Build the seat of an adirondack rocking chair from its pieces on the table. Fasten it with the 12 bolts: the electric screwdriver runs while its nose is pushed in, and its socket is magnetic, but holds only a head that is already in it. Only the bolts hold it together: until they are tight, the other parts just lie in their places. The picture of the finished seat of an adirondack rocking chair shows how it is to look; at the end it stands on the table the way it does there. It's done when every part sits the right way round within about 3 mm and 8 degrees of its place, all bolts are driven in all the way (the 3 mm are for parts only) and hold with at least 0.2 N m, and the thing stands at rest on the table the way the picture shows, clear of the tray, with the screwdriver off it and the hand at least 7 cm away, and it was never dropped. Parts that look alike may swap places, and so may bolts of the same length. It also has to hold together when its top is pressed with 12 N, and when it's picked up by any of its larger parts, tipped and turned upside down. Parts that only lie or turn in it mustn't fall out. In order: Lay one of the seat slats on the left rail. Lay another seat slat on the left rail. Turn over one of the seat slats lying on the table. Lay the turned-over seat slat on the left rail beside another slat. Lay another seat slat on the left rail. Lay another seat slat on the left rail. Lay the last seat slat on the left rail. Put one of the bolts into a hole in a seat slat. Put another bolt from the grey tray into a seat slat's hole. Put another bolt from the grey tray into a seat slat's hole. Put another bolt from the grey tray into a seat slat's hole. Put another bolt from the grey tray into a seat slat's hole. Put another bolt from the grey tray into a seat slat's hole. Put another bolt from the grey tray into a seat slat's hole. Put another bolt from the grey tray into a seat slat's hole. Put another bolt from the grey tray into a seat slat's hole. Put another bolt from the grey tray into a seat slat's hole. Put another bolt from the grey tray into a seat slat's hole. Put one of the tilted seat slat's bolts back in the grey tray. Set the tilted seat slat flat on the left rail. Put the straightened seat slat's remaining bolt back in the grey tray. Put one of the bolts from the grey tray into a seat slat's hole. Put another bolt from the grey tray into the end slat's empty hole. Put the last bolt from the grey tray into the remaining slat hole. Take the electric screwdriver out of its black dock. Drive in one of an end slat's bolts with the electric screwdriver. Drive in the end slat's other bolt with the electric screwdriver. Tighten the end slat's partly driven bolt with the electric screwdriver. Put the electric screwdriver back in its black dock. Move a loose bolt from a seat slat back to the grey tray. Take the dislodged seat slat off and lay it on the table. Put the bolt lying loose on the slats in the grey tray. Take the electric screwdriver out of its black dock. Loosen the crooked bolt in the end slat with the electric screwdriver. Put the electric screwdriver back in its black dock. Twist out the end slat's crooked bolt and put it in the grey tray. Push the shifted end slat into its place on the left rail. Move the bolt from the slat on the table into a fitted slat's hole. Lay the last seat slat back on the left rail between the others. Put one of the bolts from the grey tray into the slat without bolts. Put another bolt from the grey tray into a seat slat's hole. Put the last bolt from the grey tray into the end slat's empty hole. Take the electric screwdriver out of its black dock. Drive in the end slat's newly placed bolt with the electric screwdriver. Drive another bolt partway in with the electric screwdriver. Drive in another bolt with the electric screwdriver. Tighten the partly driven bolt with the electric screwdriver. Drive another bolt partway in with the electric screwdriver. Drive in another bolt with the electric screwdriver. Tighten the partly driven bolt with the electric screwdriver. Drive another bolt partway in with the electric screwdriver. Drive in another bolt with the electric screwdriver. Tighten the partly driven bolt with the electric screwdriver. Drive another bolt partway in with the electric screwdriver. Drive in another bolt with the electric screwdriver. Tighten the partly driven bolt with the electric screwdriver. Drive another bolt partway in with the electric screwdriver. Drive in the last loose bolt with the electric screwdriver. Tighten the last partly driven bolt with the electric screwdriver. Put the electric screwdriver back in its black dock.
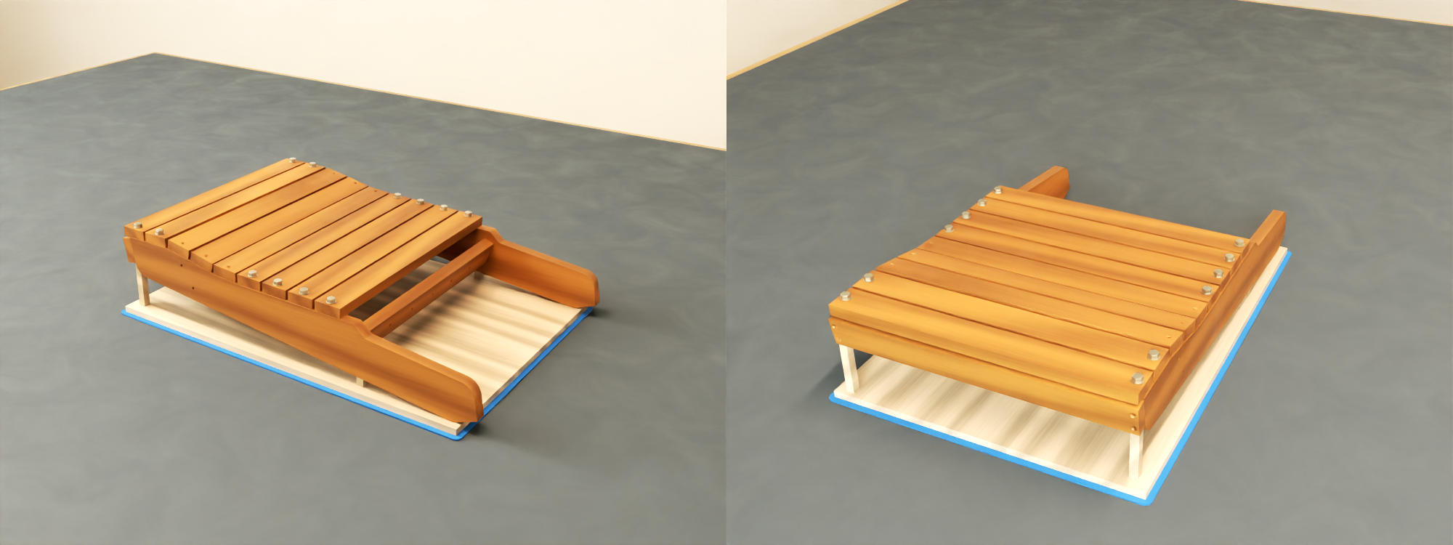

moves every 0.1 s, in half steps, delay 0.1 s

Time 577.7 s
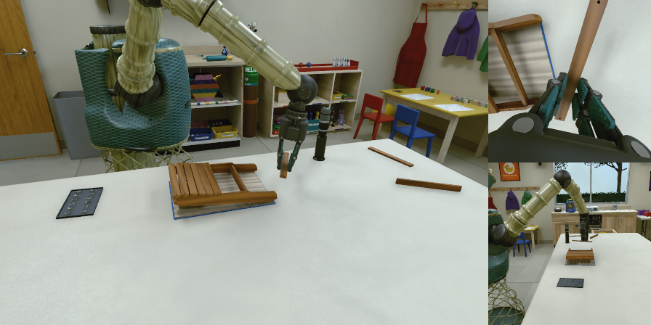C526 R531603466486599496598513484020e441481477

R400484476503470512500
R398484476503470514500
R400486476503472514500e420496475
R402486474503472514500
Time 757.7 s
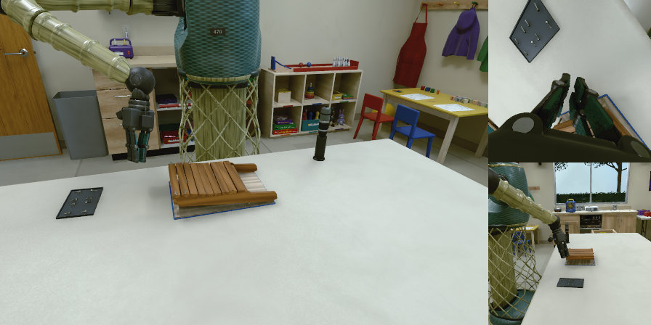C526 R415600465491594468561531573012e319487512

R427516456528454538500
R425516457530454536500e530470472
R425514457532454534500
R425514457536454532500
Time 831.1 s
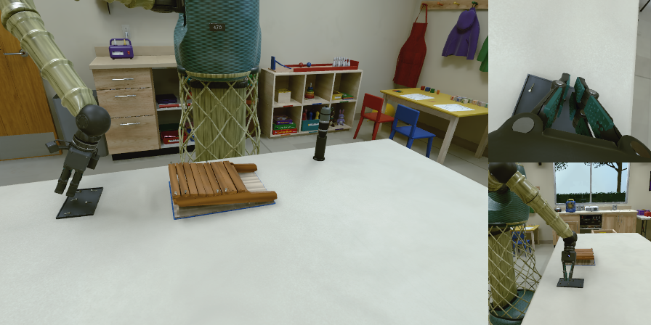C526 R370615443452587490476498597012e333477499

R510506499492500533500
R510508503492500533500
R510508503492498531500
R510506501492498529500
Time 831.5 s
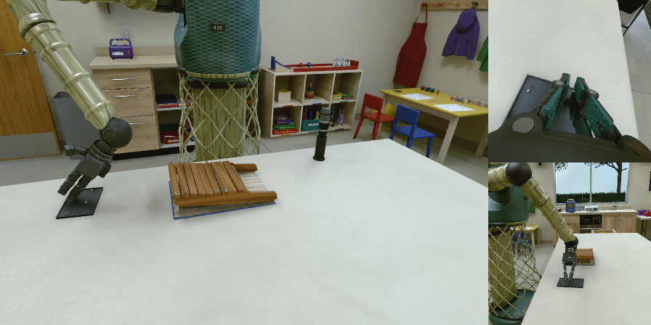C526 R372618444432572485476498597012e346480489

R508506500493500522500
R504506502
R500504502500500504500
R500504502
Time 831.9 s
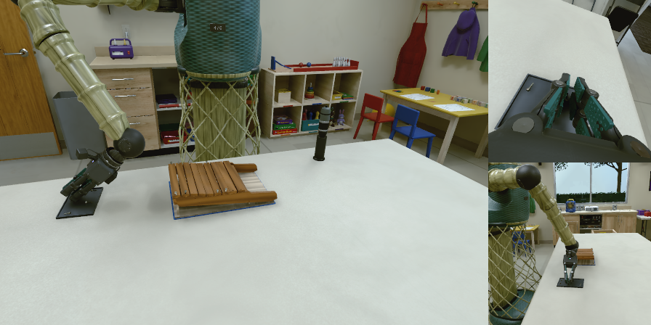C526 R373619444423562482476498597012e356484484

R500504500
R502502500
R502502500500500500489
hold
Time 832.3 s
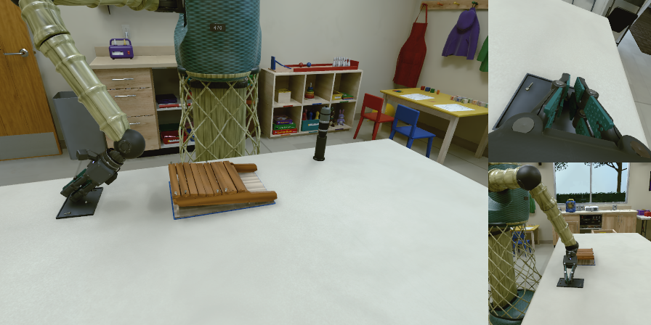C526 R373620444423561482476498597011e357485483

hold
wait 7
R500500502
R500486502
R502468502
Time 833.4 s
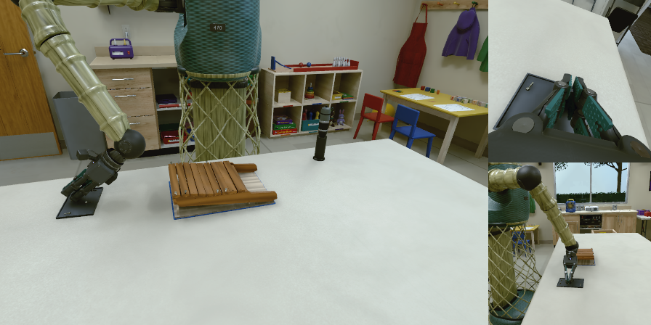C526 R374619444423561482476498597006e357485483

R514448507496502496500
R531436518489504491500
R554442531479510481500
R575462539470516474500e467486520
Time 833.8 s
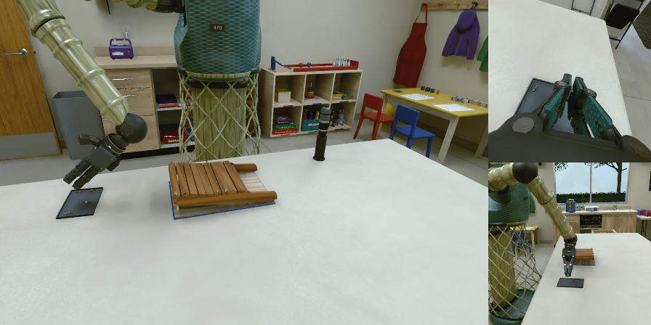C526 R378608446426565480478505597006e353477485

R587478545466520466500
R591488546464522462500
R591488544466524462500
R591492546467524460500e479528511
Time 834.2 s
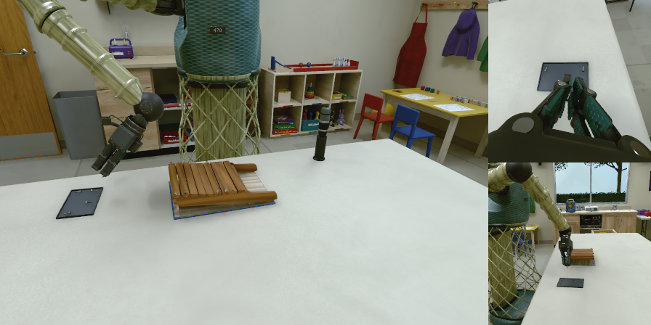C526 R397603456440575472497533594006e347476489

R593492546469526458500
R591492546471526458500
R589494547475526457500e483542511
R591492546477526455500
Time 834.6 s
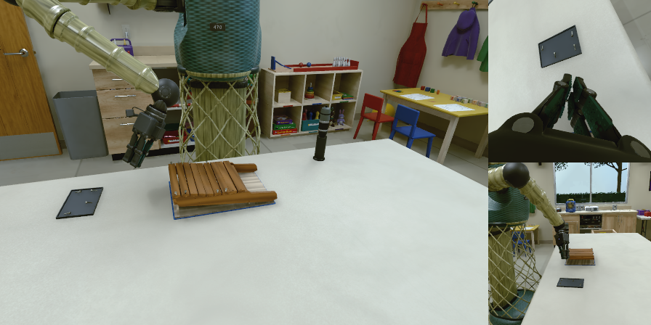C526 R417601466458583464527549583006e344482491

R591492548479528453500
R595488548481530453500
R593492548485530453500e500554506
R593492546487530453500
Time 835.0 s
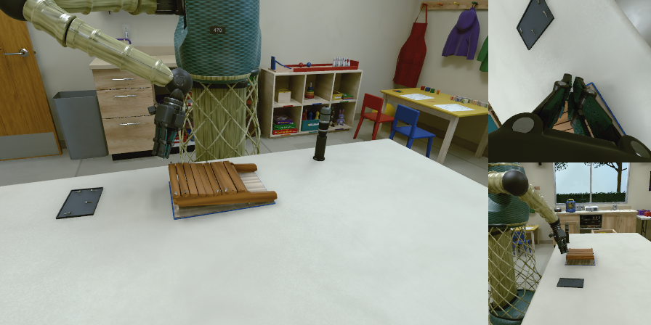C526 R434599475476588459556547568006e342491492

R591492546489530453500
R591492548491528450500e507568510
R595494548493528450500
R593502548497528452500
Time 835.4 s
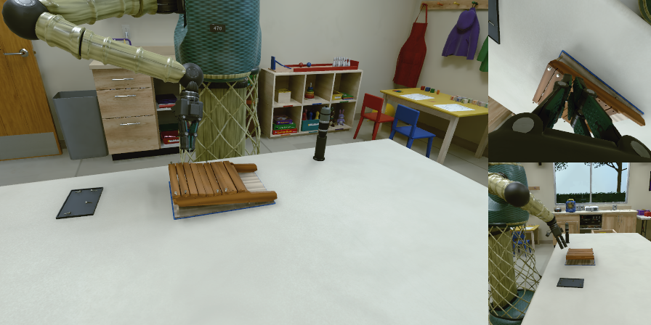C526 R456597486500589454585524547006e344503493

R577524539498520464500
R556544529499512478500
R531550518
R512544507e509536509
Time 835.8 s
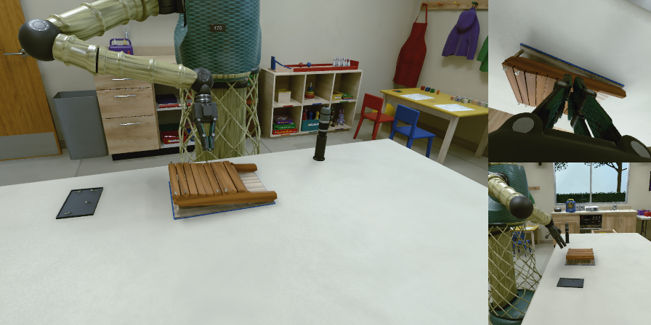C526 R471602493513587452594505535006e350518493

R504528502
hold
hold
hold
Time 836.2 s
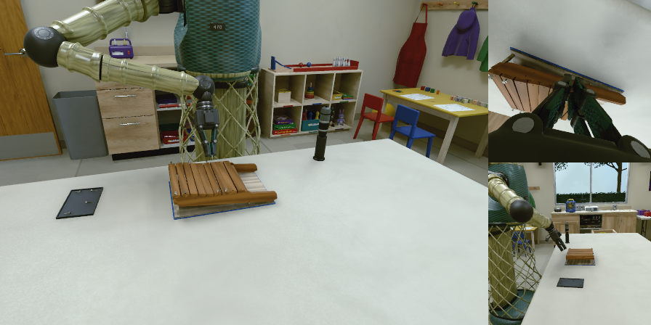C526 R471607494514587452594504535006e351523494

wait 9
R502500496
R503502490
R503502488
R505502488
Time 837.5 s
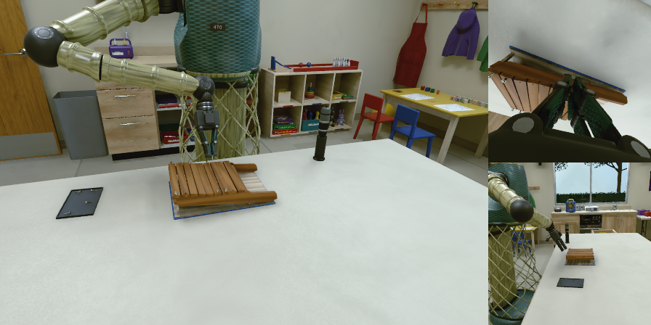C526 R472607493514587452594505535006e352523494

R503502488
R503500490
R502500494
R502502496
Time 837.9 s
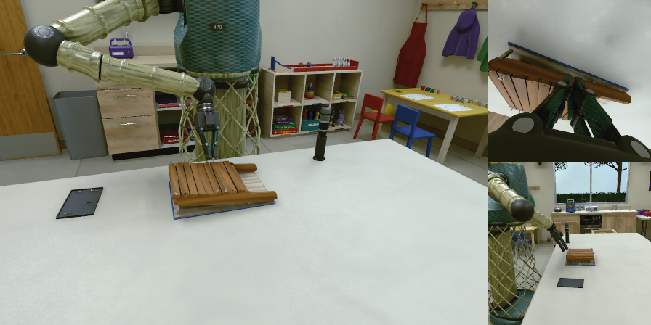C526 R472608490514587452594504535006e352522494

hold
R502500500
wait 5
R500500500
R500502500
R500504500
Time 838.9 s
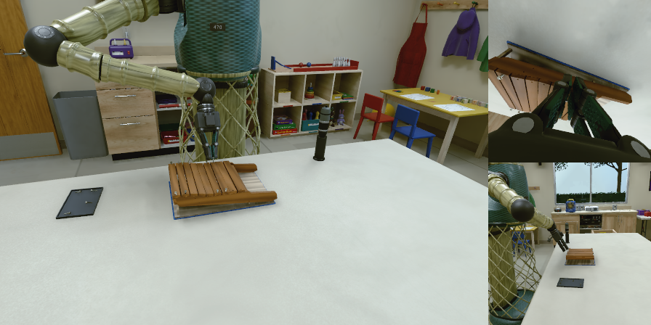C526 R473608490514587452594504535006e352522493

R500504500
R500504500
R500504500
R500504502
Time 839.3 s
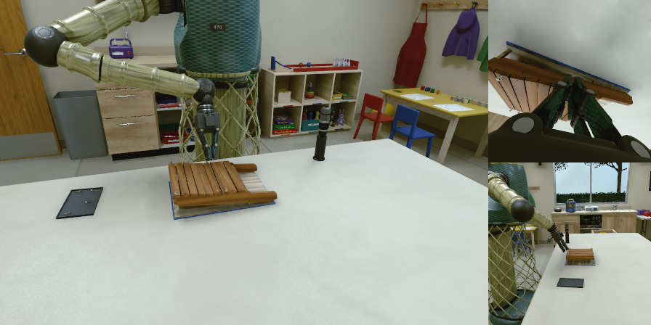C526 R473609490514587452594504535006e352523494

R500504500
R498504500
R498504500
R500504500
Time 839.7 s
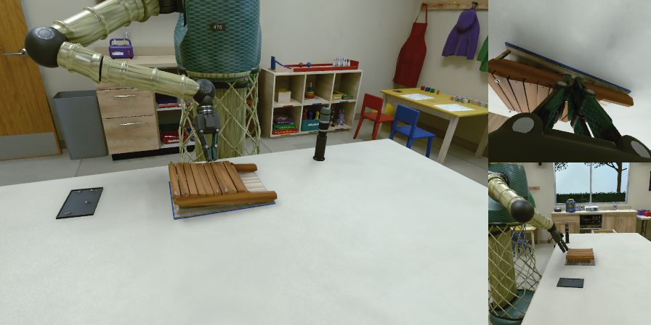C526 R472610490514587452594505535006e352523494

hold
hold
hold
hold
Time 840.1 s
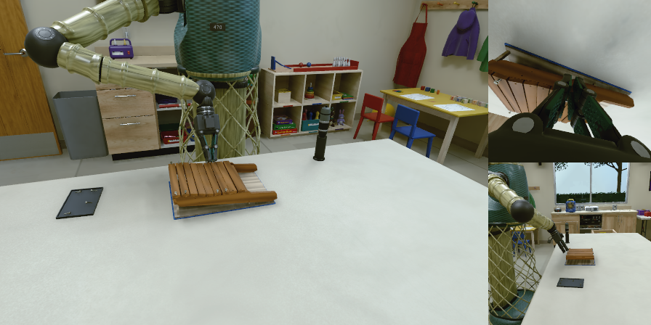C526 R472610489514587452594505535006e352523494

hold
hold
hold
hold
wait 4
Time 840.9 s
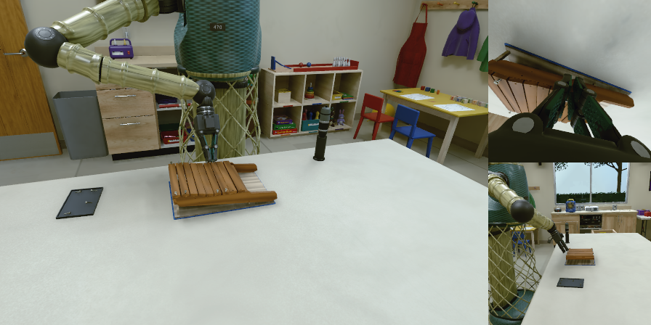C526 R472610489514587452594504535006e352523494

hold
hold
R500502500500500498515
R500502500500500498507
R500500502500500500500
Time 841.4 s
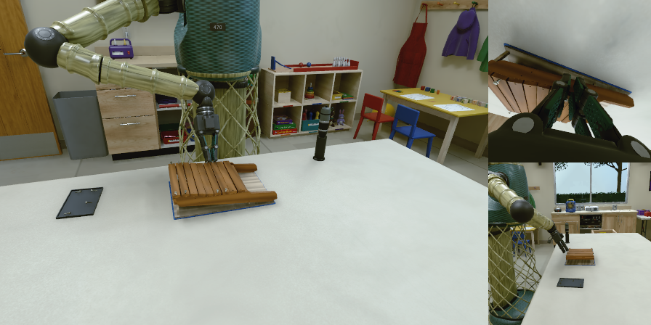C526 R472611489514587452594504535009e352523494

hold
hold
hold
hold
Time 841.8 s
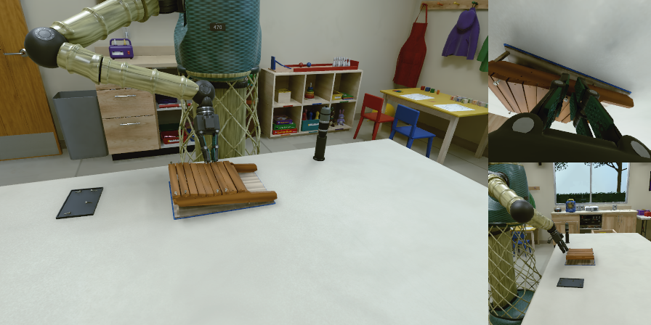C526 R472611490514587452594504535013e352524494

hold
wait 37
R500494500
R500476500
R496456498
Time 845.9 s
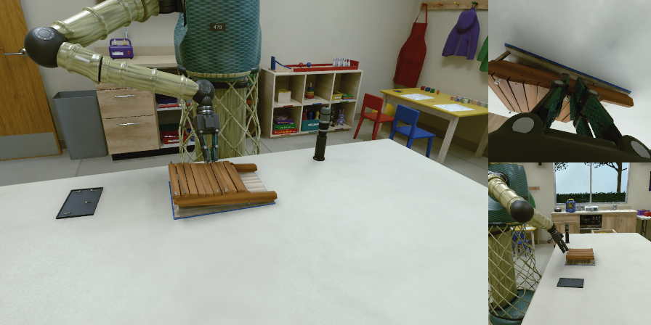C526 R472610490514587452594504535013e352523494

R485440491502504498500
R469440478507512492500
R442462466515524481500
R421486455520536473503e390476575
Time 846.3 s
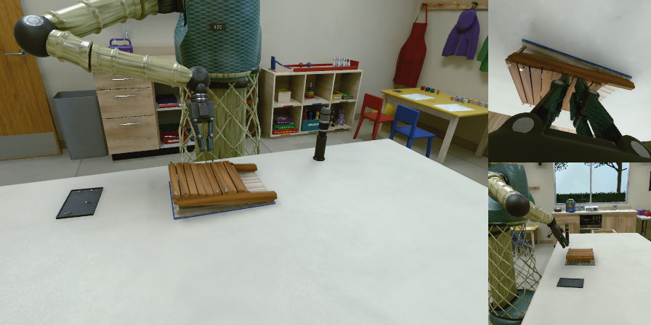C526 R469599487515587453595501531013e346516495

R413502451526542468503
R415510449528544468503
R415510449528546470495
R415510451528546474500
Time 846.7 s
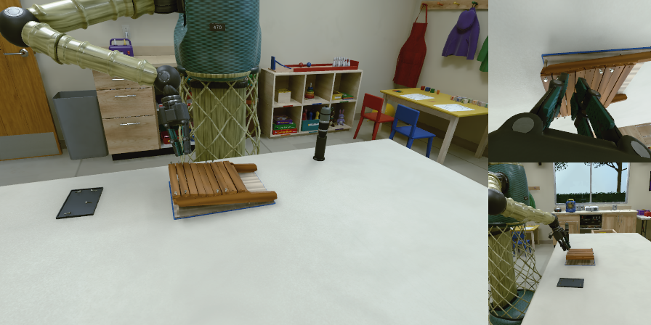C526 R449599476523591466596474495017e324510512

R413512449531546476500e444482564
R415512449531546476500
R417514449533546478500
R417512449533546480500
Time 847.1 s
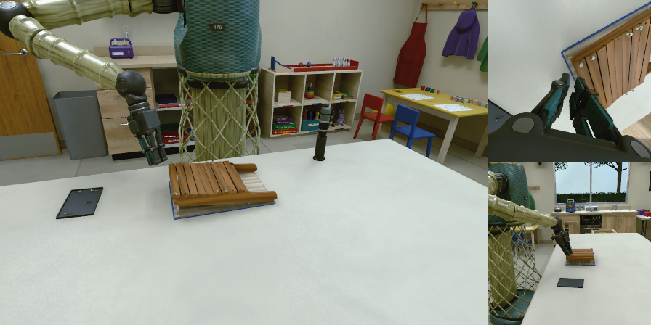C526 R430601465530593478582463456012e312506525

R415510451535546484500
R415510453535546486500e482494525
R415510451535546486500
R415510453537546488500
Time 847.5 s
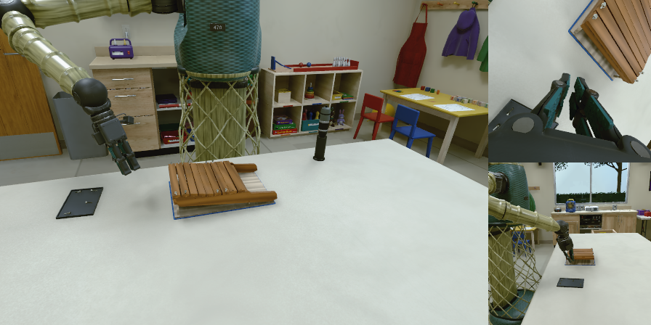C526 R411604455537593491556470422012e307503532

R417510453538546492500
R423516453536542494500
R431530458530534494500e509518489
R446540469520524497500
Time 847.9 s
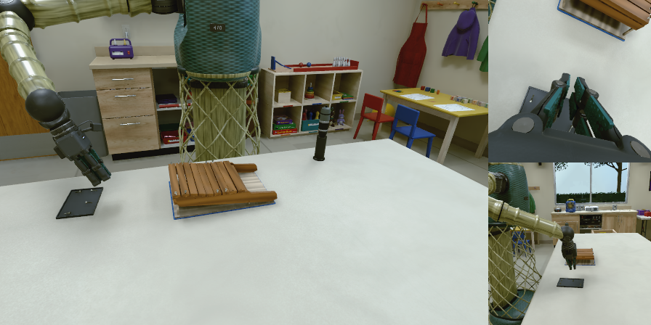C526 R394607444542591503526491404012e306503532

R469544484510512499500
R492534495
R500518500
hold
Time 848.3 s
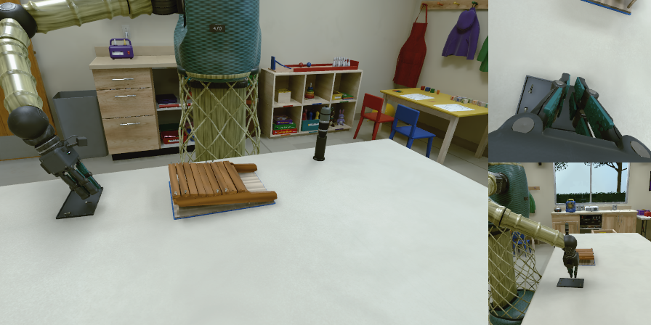C526 R388615441544590506518498402012e309507530

hold
R500500502
hold
hold
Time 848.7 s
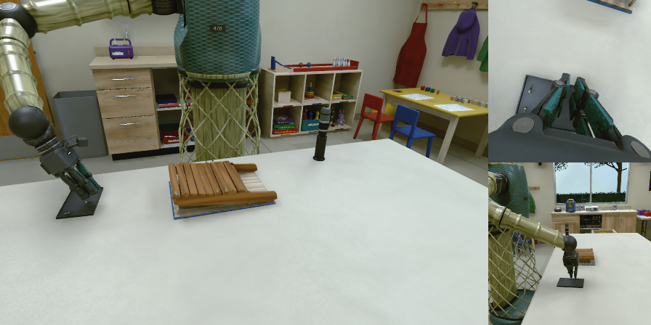C526 R387615441544590506518498402012e309507530

hold
hold
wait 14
R500500502503502490500
R498502502505502478500
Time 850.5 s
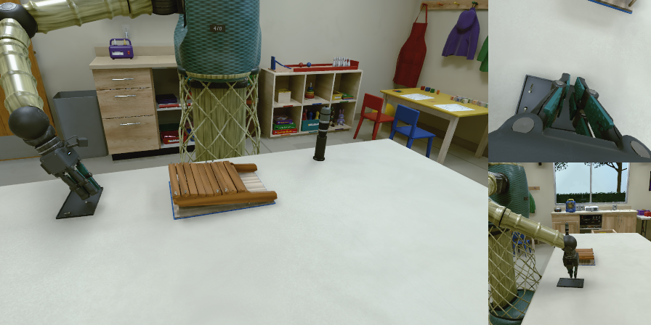C526 R388615441544589506518498402012e309507530

R494506500506502470500
R492508498506502468500
R492510498504500468500
R494508498504500468500
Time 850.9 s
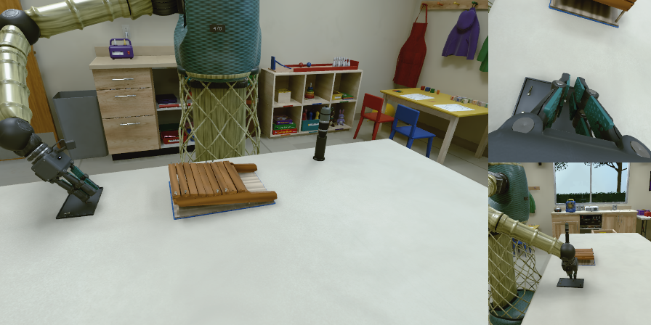C526 R386617441563577509516498401012e309512532

R494508498504500470500
R494508500504500474500
R498508500503500484500
R500506500
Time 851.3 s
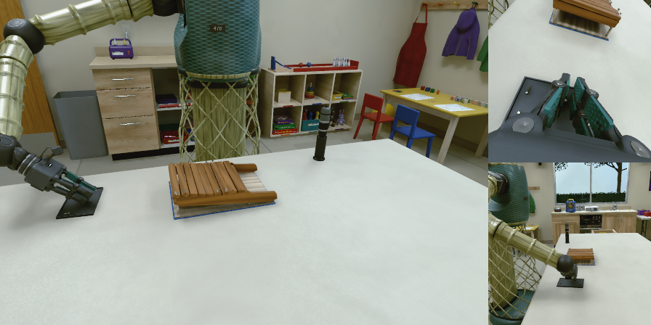C526 R384619441577563511516498401012e310519533

R502504500
R502504502
hold
R500504502500500500489
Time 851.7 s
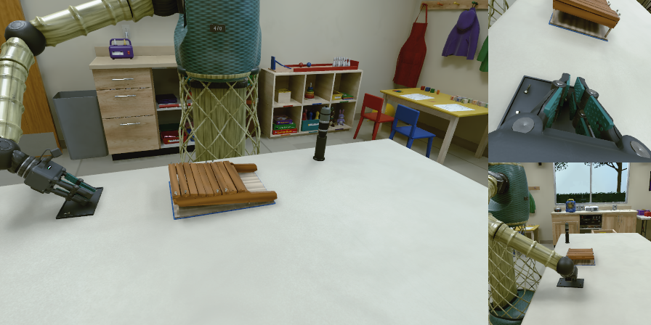C526 R384620441578562511516498401011e311520532

hold
hold
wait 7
R502502500
R502492500e498500506
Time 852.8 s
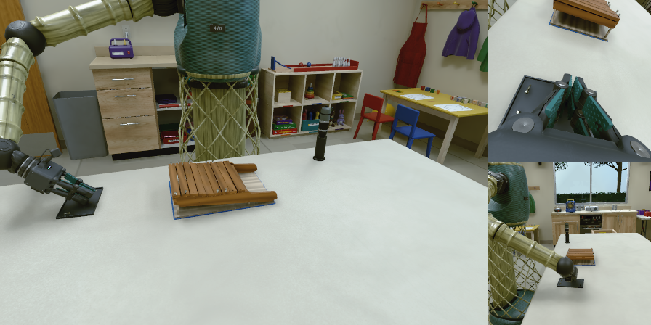C526 R384620441578561511516498401006e311521533

R502474502
R512450507494498502500
R527434518488494503500
R550440531476488505500
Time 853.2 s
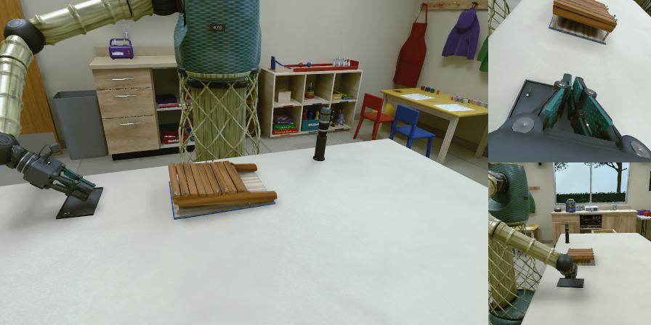C526 R385614441578562511516497401006e309518535

R569458542461482510500
R583474549451478515500
R585484551447474517500e482482525
R585488551449472519500
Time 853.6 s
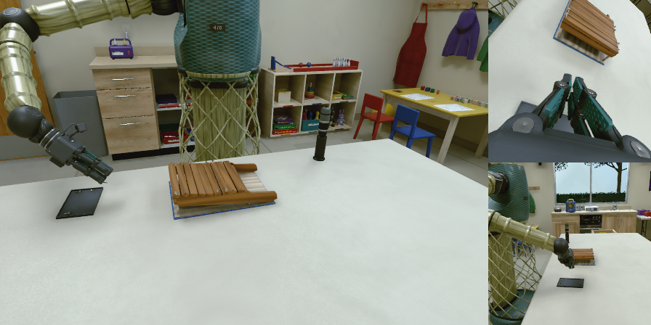C526 R399605450571570502530473408006e303510541

R585490551451470521500
R585488549453470523500
R583488547457470523500
R579488547459470525500e514490469
